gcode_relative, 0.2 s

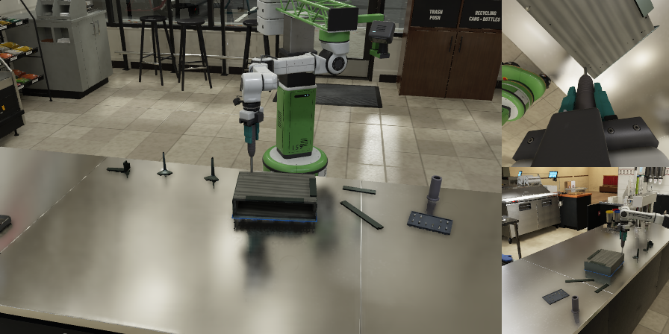R 699 -515 229, 1 0 -100, 57 -82 0, 33. Base. Camera 2322 -1020 965, -85 26 -45, 30 95 -1

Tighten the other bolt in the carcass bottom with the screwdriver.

G91 G1 X0.1 Y-1.0 Z-0.1 A0.0 B0.0 C0.0 S1.0
